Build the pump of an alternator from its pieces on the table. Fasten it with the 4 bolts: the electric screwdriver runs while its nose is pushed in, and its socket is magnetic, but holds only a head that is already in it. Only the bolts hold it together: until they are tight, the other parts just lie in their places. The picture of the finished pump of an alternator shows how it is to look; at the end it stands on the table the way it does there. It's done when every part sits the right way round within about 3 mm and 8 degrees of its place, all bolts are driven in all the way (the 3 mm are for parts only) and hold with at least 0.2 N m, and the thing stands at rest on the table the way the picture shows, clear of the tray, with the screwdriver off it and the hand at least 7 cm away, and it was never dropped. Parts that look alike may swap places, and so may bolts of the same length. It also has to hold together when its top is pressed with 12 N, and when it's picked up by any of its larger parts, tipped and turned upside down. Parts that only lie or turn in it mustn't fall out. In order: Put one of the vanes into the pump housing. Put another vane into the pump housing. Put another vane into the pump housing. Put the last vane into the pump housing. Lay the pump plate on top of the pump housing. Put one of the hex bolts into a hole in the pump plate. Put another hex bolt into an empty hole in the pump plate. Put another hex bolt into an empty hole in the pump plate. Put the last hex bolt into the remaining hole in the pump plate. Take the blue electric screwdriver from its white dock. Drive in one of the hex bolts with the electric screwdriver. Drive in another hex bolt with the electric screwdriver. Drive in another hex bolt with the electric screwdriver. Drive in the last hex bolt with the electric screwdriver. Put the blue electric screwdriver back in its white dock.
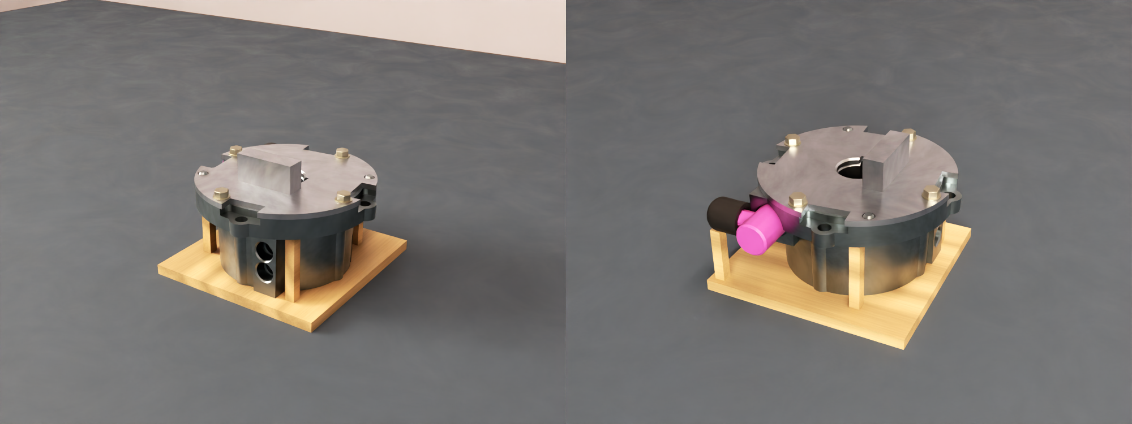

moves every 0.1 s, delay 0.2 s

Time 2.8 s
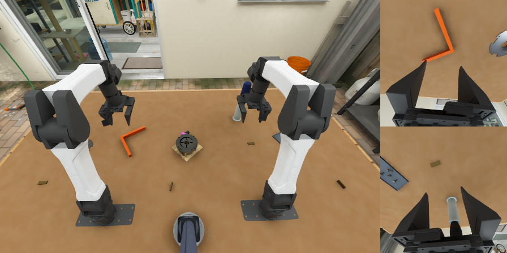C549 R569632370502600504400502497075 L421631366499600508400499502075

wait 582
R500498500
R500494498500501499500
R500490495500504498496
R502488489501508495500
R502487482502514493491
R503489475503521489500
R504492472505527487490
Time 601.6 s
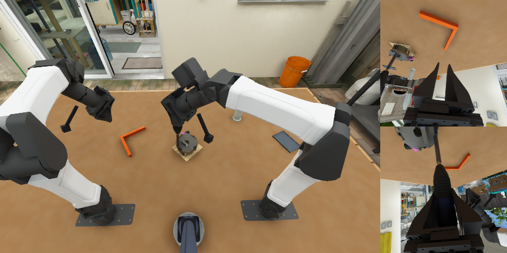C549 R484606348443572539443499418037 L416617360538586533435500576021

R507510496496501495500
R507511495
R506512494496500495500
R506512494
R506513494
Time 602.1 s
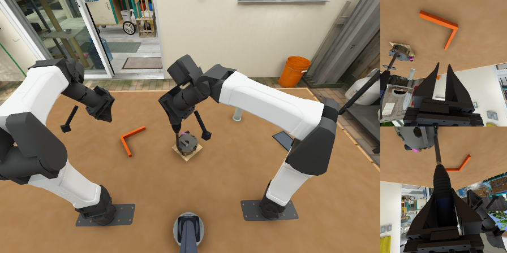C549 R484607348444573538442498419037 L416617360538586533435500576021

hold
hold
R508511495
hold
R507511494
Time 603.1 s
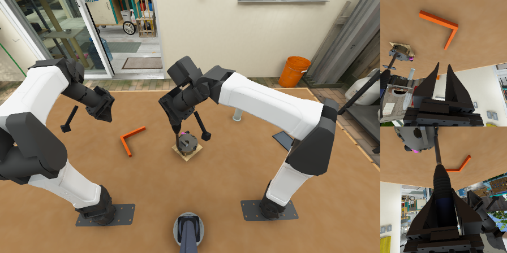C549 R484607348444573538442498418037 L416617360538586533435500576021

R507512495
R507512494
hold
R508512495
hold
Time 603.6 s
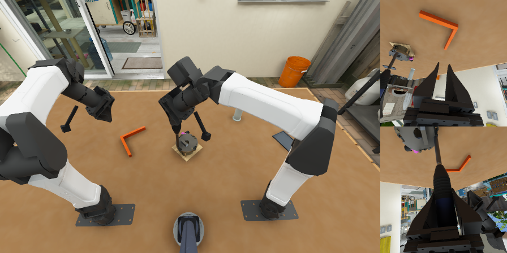C549 R484608348444573538442498418037 L416617360538586533435500576021

R507512494
hold
hold
hold
R507512494
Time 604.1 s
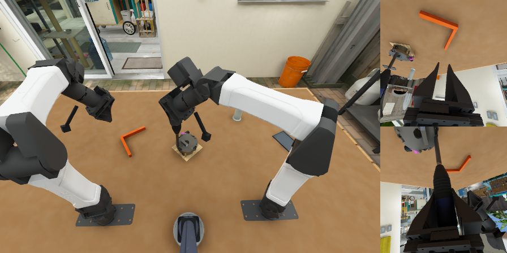C549 R484608348444573538442498418037 L416617360538586533435500576021

hold
R507512495
R508513495
R508513494
hold
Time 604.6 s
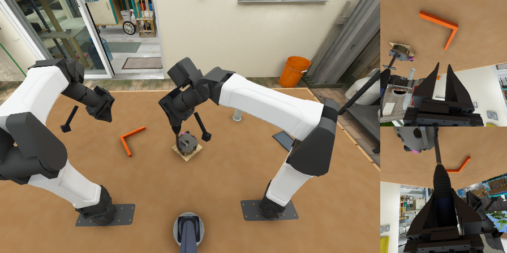C549 R484608348443573538444498417037 L416617360538586533435500576021

hold
hold
hold
hold
hold
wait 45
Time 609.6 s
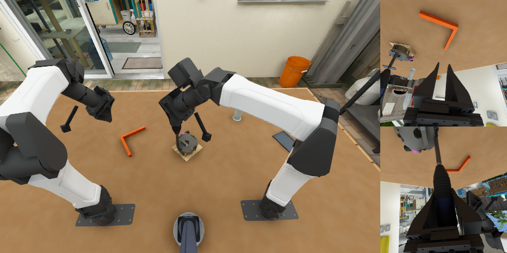C549 R484608348443573538443498418037 L416617360538586533435500576021

hold
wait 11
R507512495
R502503500499502498500
R497493505503501502500
R495490506504501503500
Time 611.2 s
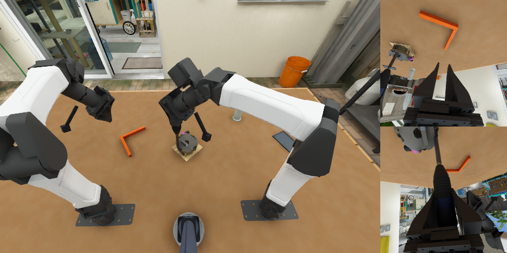C549 R484608348443573538443498418037 L416617360538586533435500576021

R495490505504500503500
R494490506
R494488506504500502500
R497484506
R500479505505501504500
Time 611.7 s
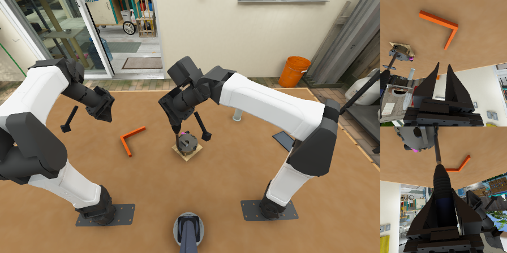C549 R484607348444573538443499418037 L416617360538586533435500576021

R503478502505500505500
R507478498506500507500
R513481494507500508500
R519486490507500509500
R522489488508500511500
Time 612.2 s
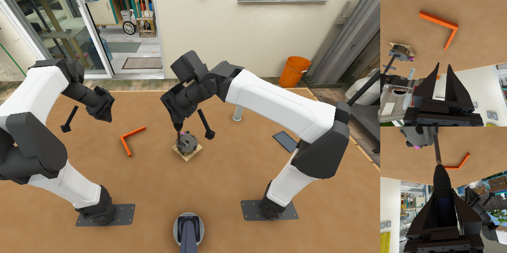C549 R488601345441570540443500418037 L416617360538586533435500576021

R522491487509501512500
R519492490510501512500
R515492494510501512500
R511492499509502510500
R506493502508502509500
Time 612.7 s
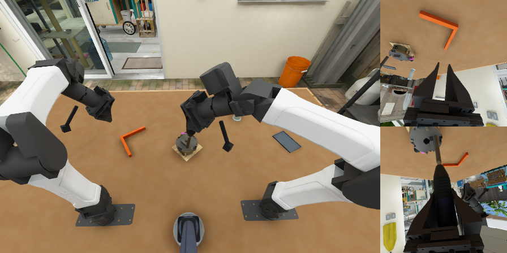C549 R501602338435560546442500419037 L416617360538586533435500576021

R501492506
R498491509506502506500
R496489511
hold
hold
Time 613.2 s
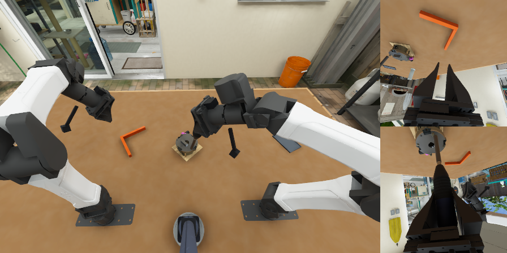C549 R505604338435557550440501420037 L416617360538586533435500576021

hold
hold
R492486507505500506500
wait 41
R493486507
R493488507
R493489506
R492489506
R492489506
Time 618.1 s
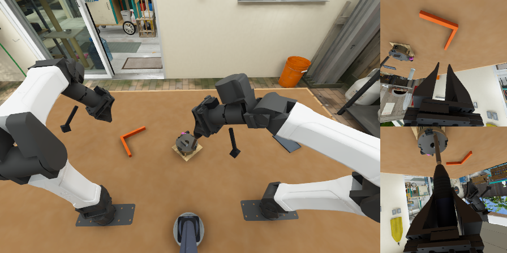C549 R506605338435557550439501421037 L416617360538586533435500576021

R492491506504500505500
R492493506503500504500
R491493506503500504500
R491494506502500503500
R492496505501500501500
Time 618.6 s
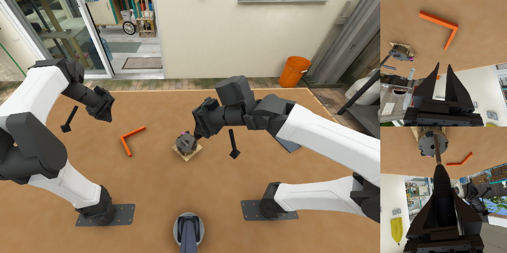C549 R506606338435557550439500421037 L416617360538586533435500576021

R492498505499499500500
R492499506497500498500
R490500507495500495500
R489500509493500493500
R490502509492500492500
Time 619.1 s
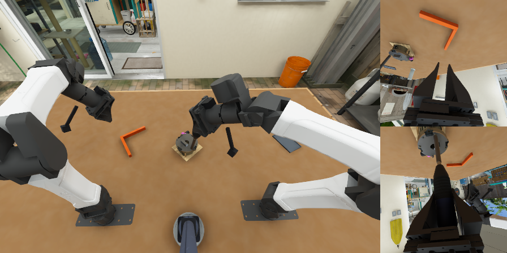C549 R504606340437561549439500421037 L416617360538586533435500576021

R491503507492500492500
R494505505492500492500
R499506501494500494500
R504508496495500496500
R507509494496501496500
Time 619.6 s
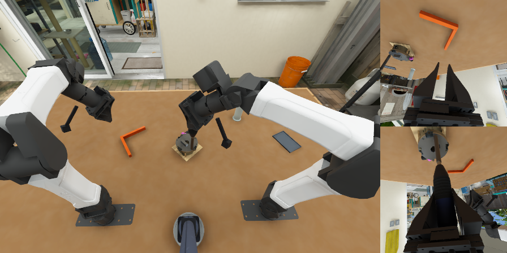C549 R499606344445573542439500421037 L416617360538586533435500576021

R507511493495501496500
R506511493495500495500
R505512492
R506512492
R507512492
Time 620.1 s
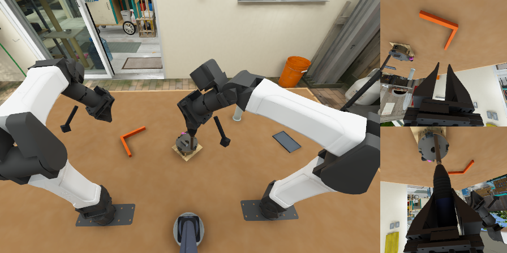C549 R499607344446573542439499421037 L416617360538586533435500576021

hold
hold
hold
hold
R507510492496500496500
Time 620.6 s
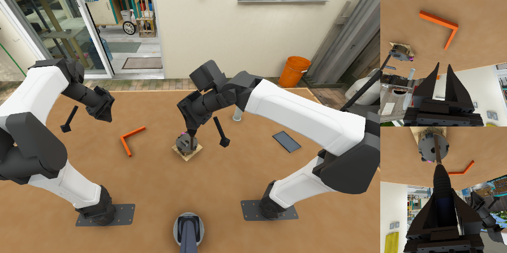C549 R499607344446573542439499421037 L416617360538586533435500576021

hold
R507510493
R507511493
hold
hold
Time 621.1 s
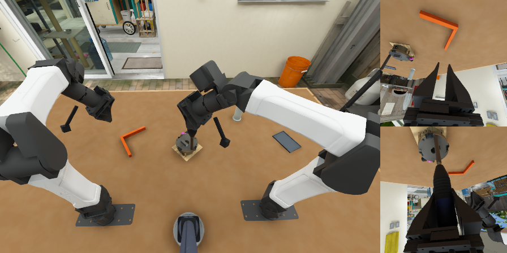C549 R499607344446573542439500421037 L416617360538586533435500576021

hold
R507511493
R507511494
hold
R507511493
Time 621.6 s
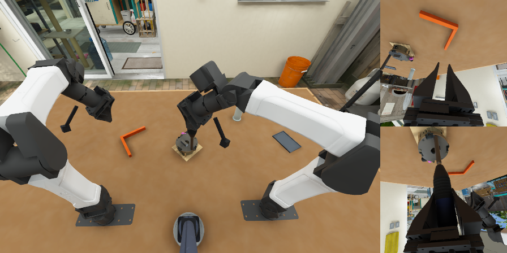C549 R499608344446573542439500421037 L416617360538586533435500576021

hold
hold
R506511493
hold
R506511493
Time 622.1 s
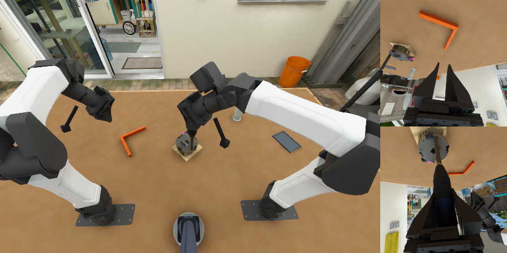C549 R499608344446573542439500421037 L416617360538586533435500576021

hold
R507512493
hold
R507512492494501495500
hold
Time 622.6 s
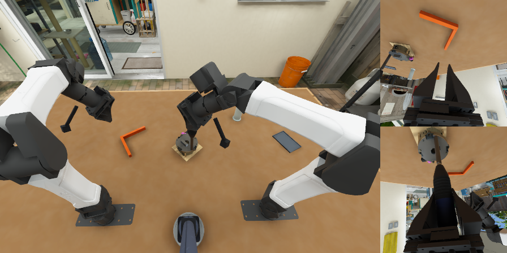C549 R499608344445573542440500420037 L416617360538586533435500576021

hold
hold
hold
hold
hold
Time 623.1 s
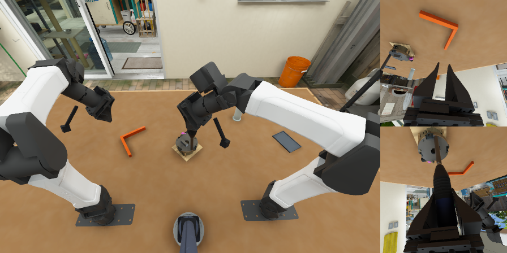C549 R499608344445573541439500420037 L416617360538586533435500576021

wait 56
R507512493495501496500
R503504497498501499500
R497494503502501503500
R496491506503502504500
R497490507
R496489507
